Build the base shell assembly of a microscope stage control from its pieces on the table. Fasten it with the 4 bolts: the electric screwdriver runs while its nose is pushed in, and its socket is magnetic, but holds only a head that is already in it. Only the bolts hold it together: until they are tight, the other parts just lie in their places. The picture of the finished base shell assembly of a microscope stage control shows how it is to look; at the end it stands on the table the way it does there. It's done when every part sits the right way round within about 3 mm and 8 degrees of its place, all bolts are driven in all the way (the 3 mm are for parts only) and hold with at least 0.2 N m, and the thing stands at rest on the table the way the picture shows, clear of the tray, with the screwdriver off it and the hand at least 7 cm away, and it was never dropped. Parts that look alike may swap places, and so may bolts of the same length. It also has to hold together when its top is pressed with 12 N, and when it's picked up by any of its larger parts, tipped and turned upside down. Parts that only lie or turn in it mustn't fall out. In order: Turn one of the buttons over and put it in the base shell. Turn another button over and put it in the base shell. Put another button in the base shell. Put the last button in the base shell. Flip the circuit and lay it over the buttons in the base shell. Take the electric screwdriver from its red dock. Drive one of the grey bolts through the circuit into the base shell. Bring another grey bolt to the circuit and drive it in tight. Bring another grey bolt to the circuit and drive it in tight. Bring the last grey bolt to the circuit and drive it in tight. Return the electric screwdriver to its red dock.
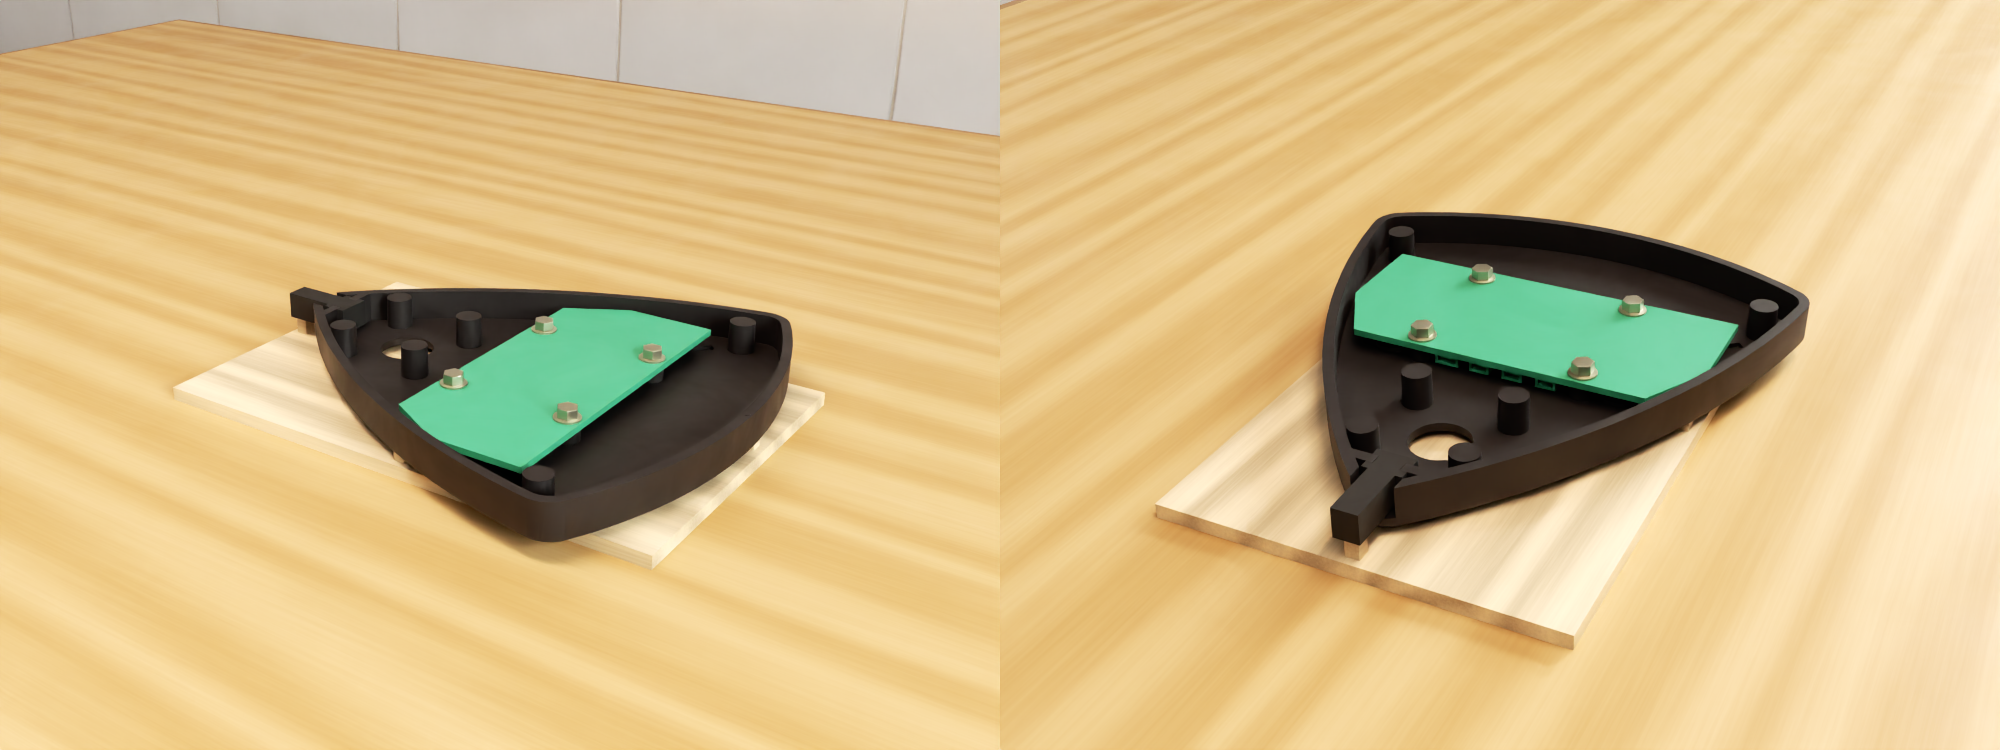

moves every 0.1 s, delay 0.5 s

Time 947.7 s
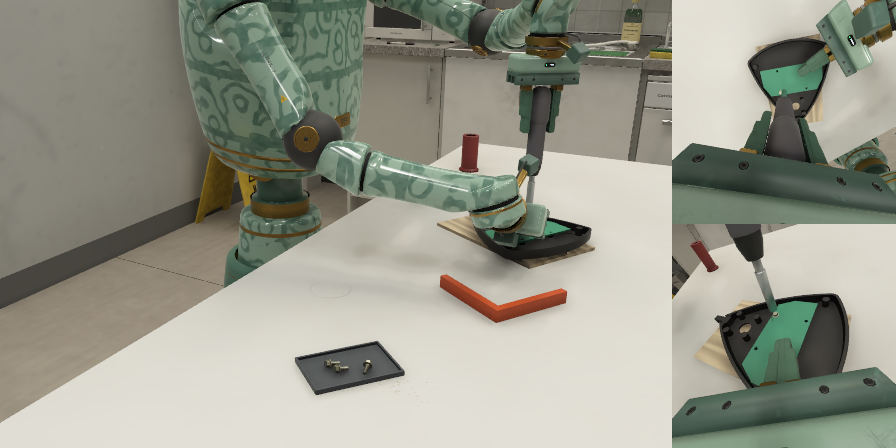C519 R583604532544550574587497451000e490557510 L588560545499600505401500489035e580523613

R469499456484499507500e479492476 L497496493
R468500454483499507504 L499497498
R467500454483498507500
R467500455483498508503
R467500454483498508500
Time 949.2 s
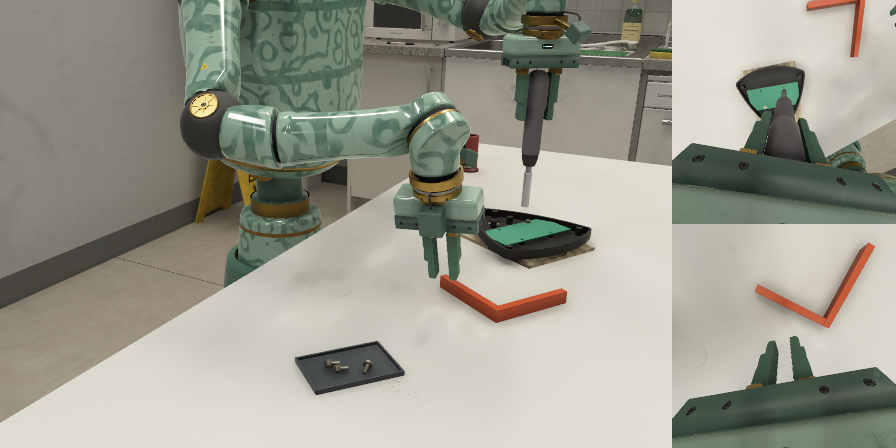C519 R536598465514598512592492462018e460544479 L581552529500600505401500489035e573516598

R470498458485499508500
R475502466487499507500
R481509475490499506500
R489516486494499503500
R495520495
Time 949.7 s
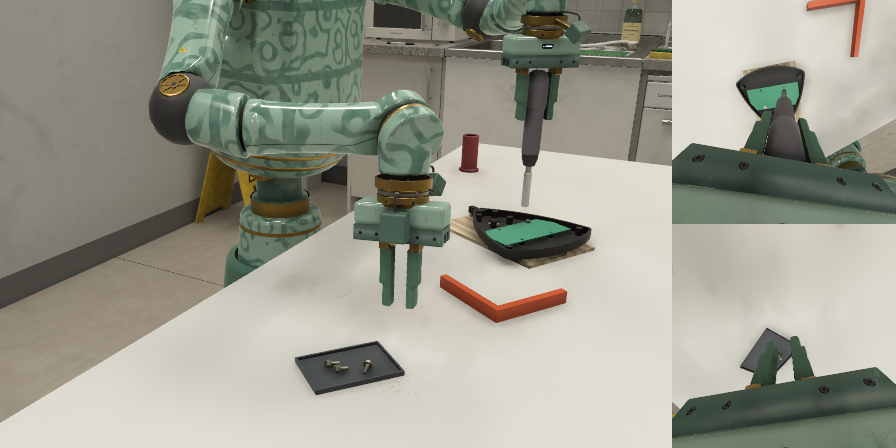C519 R516596438496598479595497468019e450537473 L581552529500600505401500489035e573516598

R498517499499500500500
R500510501
R500504501
R500501501
hold
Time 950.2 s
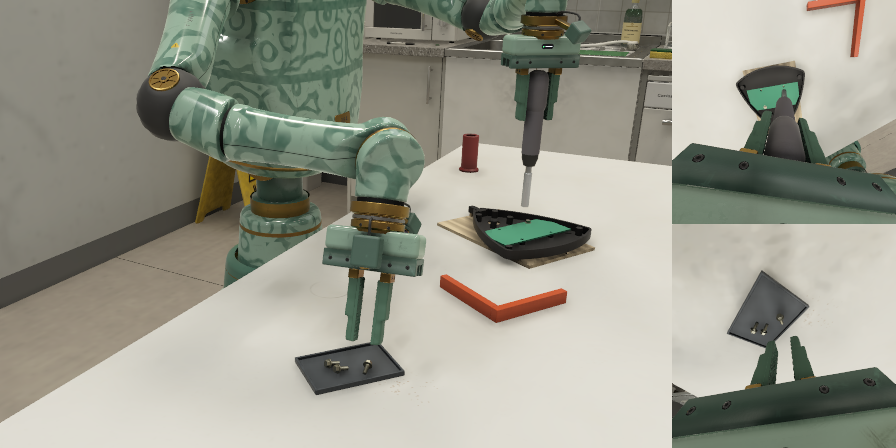C519 R507601425489593465595500470019e448537473 L581552529500600505401500489035e573516598

hold
hold
hold
hold
hold
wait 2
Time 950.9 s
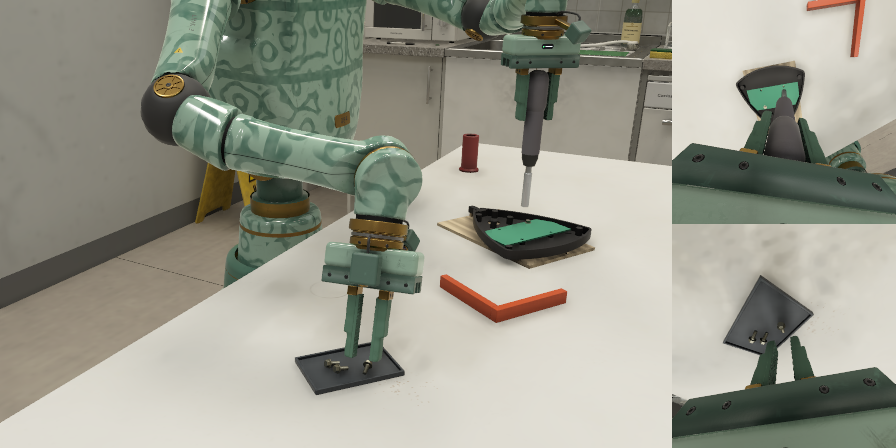C519 R507604425489593464595500469019e448538474 L581552529500600505401500489035e573516598

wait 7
R500501500
R500503500
R501504501
R501504501
R500503501
R500501501
hold
hold
hold
R499500501500500500490
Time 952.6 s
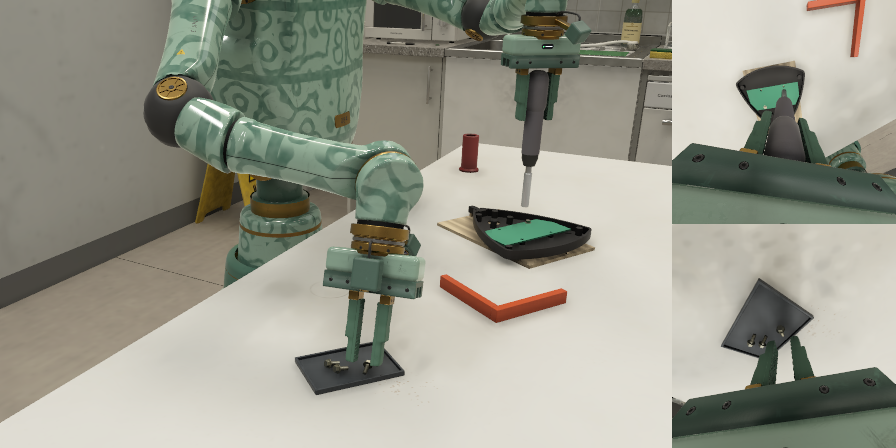C519 R508606425489593464595500469019e449539475 L581552529500600505401500489035e573516598

R499501501
R499502501
R500503501
R500504500
R499503500
R499502500
R499502500
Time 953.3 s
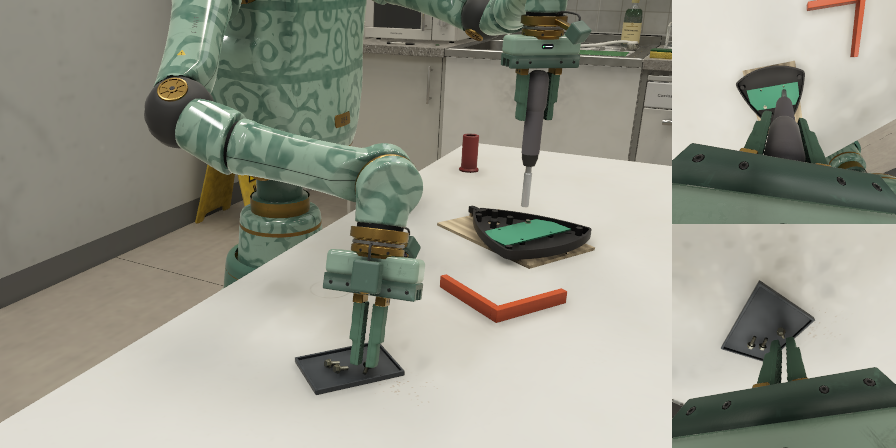C519 R508607426489593464595500469009e449540475 L581552529500600505401500489035e573516598

R500502501
R500502501
R500502501
R500499500
hold
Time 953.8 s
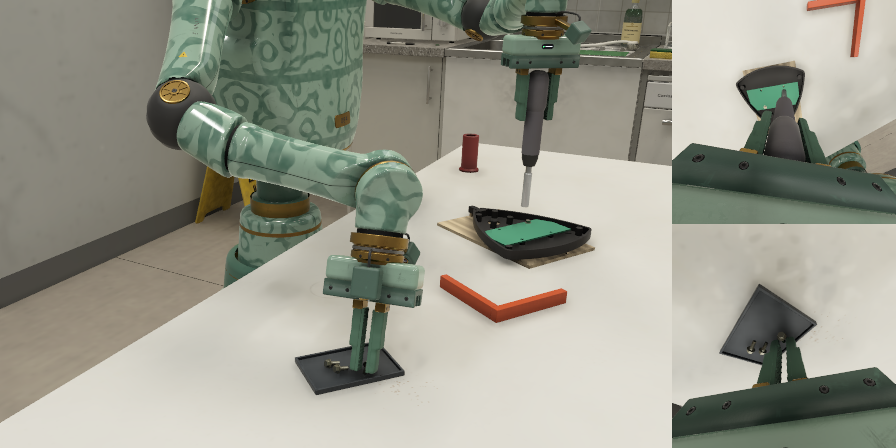C519 R508609426489593464595500469009e450540475 L581552529500600505401500489035e573516598

hold
R499499501
hold
hold
R500500500500500500492
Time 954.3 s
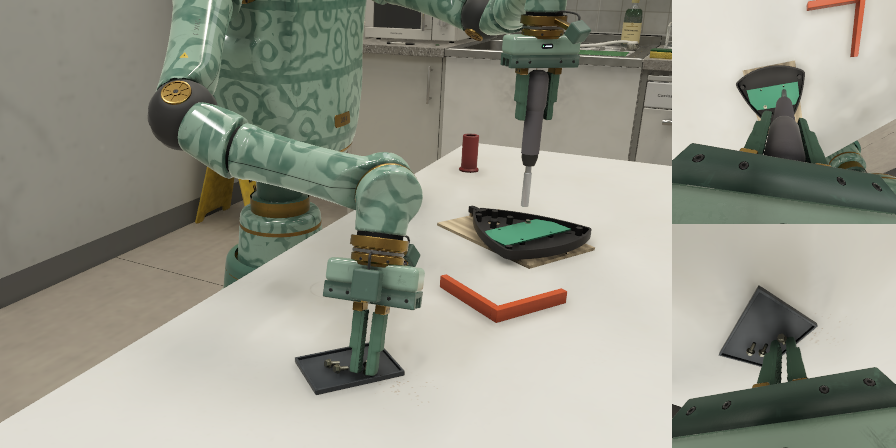C519 R508609426489593464595500469009e450540475 L581552529500600505401500489035e573516598

hold
hold
hold
hold
hold
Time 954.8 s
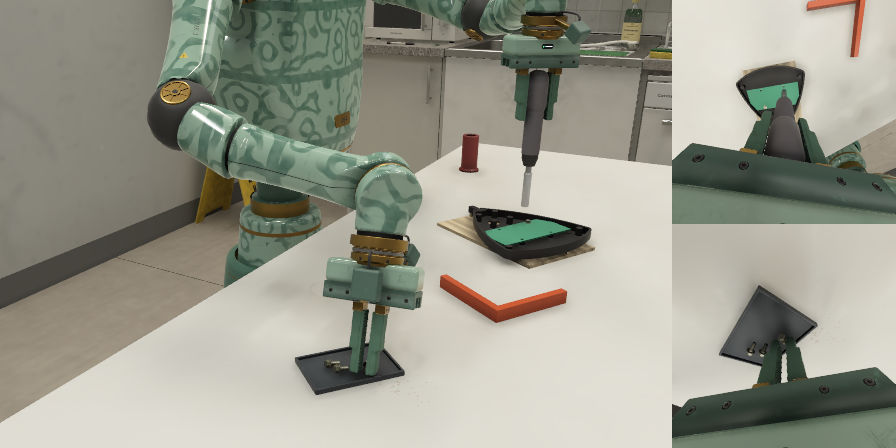C519 R508609426489593464595500469005e450540475 L581552529500600505401500489035e573516598

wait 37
R499496501
R499491501 L499498501
R501484502501501499500
R503478506501501498500 L500498502
R510480516503502495500
R517487527506505491500
R524493536509506488500
R528496540510507486500
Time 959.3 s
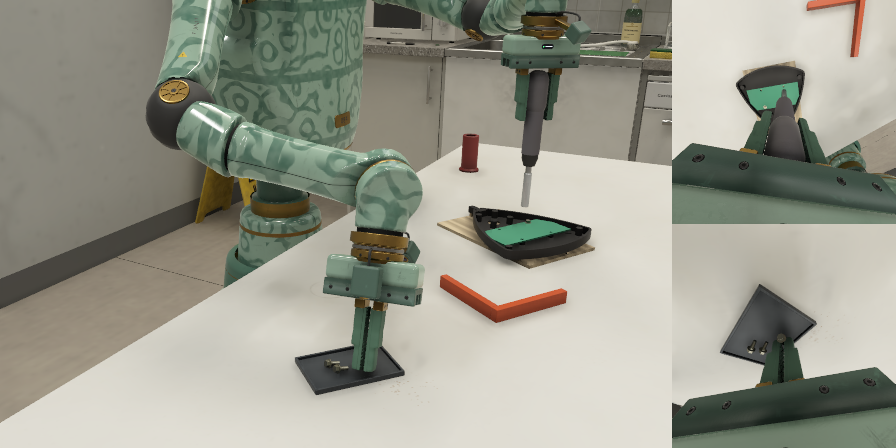C519 R508607426489593465595500469004e449539475 L581552529500600505401500489035e573516598

R530498543511507485500
R531498544511507485500
R531499545512507485500
R531500545513507486500
R532499545513507487500
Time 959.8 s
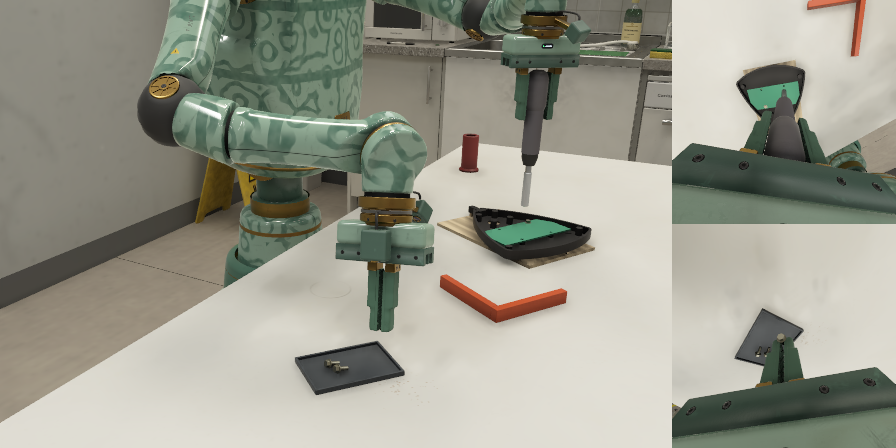C519 R517600439501597474592489462004e447540475 L581552530500600505401500489035e574516598

R532500546513507487500
R531500546514507487500
R530498545515507488500
R529497544515507488500
R529498544515506488500
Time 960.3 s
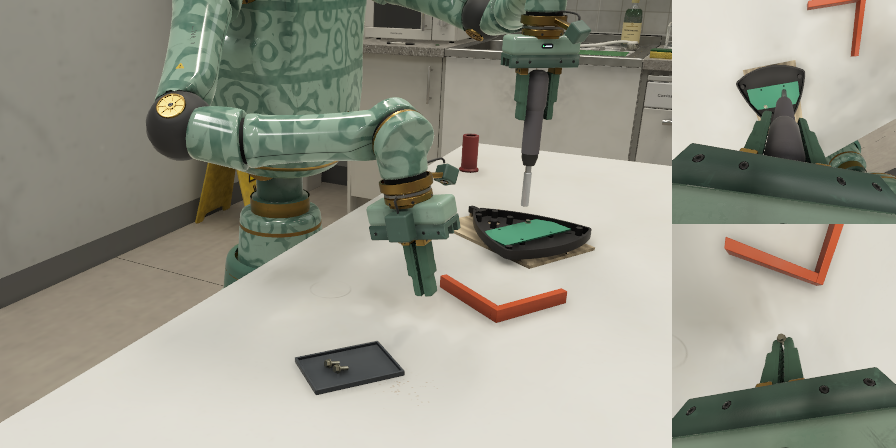C519 R534600463525597494580476445004e450547481 L581552530500600505401500489035e574516598

R530499544515506489500
R531498545516506490500
R530498545516505490500
R529497545516505490500
R529497543516504491500
